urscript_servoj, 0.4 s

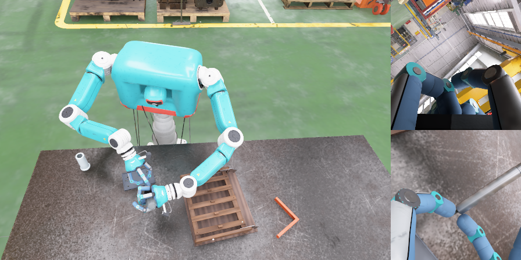R joints 72 24 -59 90 55 -59 124, 541 73 122, 41 55 -73, 71 -69 -13, 8, tips 0 -10 111, 96 0 108, 0 11 111, -94 0 110. L joints 63 39 -54 66 -17 26 7, 678 80 204, 49 -87 -1, 85 49 -20, 0, tips 0 3 115, 6 0 78, 0 -11 78, -8 0 78. Torso joints 362. Base. Camera 1047 340 1105, -65 -8 -76, -18 98 4
servoj([1.2547, 0.4112, -1.0276, 1.5632, 0.9649, -1.0362, 2.1652]) # right
rq_move(239) # right
set_thumb([0.000, -0.010, 0.111]) # right
set_index([0.096, 0.000, 0.108]) # right
set_middle([0.000, 0.011, 0.111]) # right
set_ring([-0.094, 0.000, 0.110]) # right
servoj([1.1026, 0.6853, -0.9495, 1.1504, -0.2937, 0.4571, 0.1245]) # left
rq_move(255) # left
set_thumb([0.000, 0.003, 0.115]) # left
set_index([0.006, 0.000, 0.078]) # left
set_middle([0.000, -0.011, 0.078]) # left
set_ring([-0.008, 0.000, 0.078]) # left
set_torso([0.362])
set_base([0.000, 0.000, 0.0000])

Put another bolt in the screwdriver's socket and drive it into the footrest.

servoj([1.2485, 0.4686, -1.0554, 1.6559, 0.9691, -1.0599, 2.2031]) # right
rq_move(241) # right
set_thumb([0.000, -0.009, 0.111]) # right
set_middle([0.000, 0.010, 0.111]) # right
set_ring([-0.097, 0.000, 0.108]) # right
servoj([1.1220, 0.7271, -0.9582, 1.1432, -0.2806, 0.4696, 0.1225]) # left
rq_move(249) # left
set_index([0.004, 0.000, 0.019]) # left
set_middle([0.001, -0.023, 0.018]) # left
set_ring([-0.021, -0.001, 0.016]) # left
set_torso([0.364])
set_base([0.000, 0.000, 0.0001])
